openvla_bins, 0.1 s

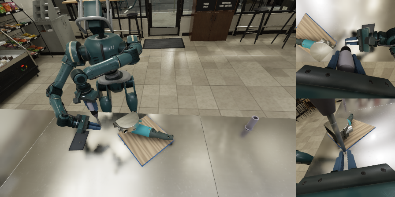R -318 186 915, 88 28 39, 12 66 -74, 12. L -314 54 800, 5 75 66, -95 -18 27, 38. Base. Camera 1618, -6 -74 -67

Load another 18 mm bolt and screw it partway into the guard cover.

127 128 128 128 128 128 39 128 128 128 128 128 128 0 128 128 128
